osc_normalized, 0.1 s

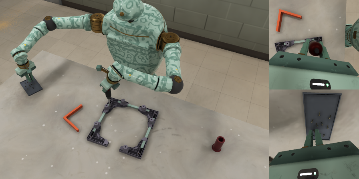R 533 -540 30, 0 0 -100, 98 -18 0, 9. L 498 34 187, -11 -42 -90, -97 25 0, 32. Base. Camera 1201 548 1134, -60 -30 -74, -44 90 0

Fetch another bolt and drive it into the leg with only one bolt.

[0.000, 0.000, 0.000, 0.000, 0.000, 0.000, 0.82, 0.002, 0.000, -0.004, 0.000, 0.000, 0.000, 0.61, 0.000, 0.000, 0.000]
